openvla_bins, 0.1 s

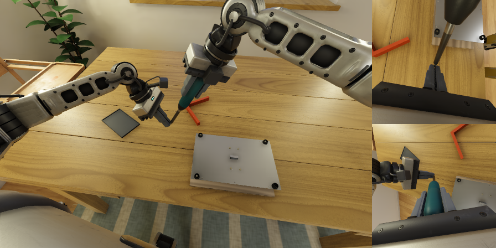R 14 -88 438, -40 50 77, 90 8 43, 31. L -69 -5 569, 51 65 56, -26 74 -62, 2. Base. Head 18 50. Camera 539, 0 -64 -77

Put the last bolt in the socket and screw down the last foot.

128 129 128 130 127 127 48 128 128 128 128 128 128 0 128 128 128 128 128
